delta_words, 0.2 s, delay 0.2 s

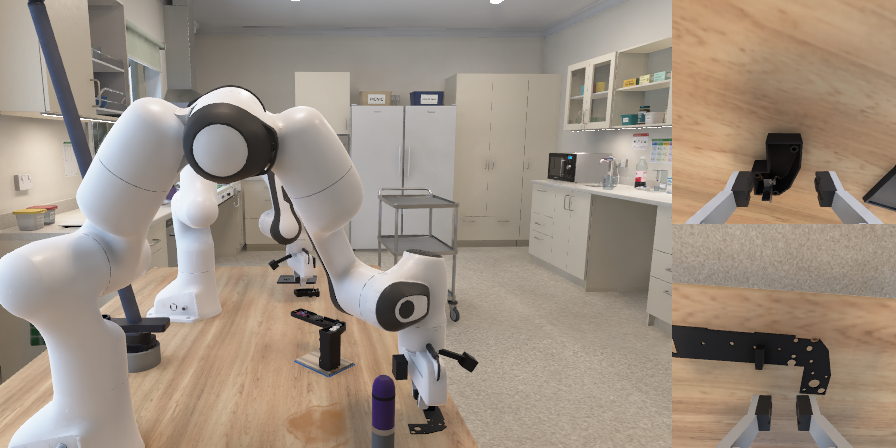R 161 479 859, 0 100 0, 11 0 -99, 20. L -126 470 1625, 0 100 0, -36 0 93, 52. Camera 524, 0 16 99, 100 0 0

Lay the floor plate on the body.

R right 22 down 7 away 22 cw 5 L right 0
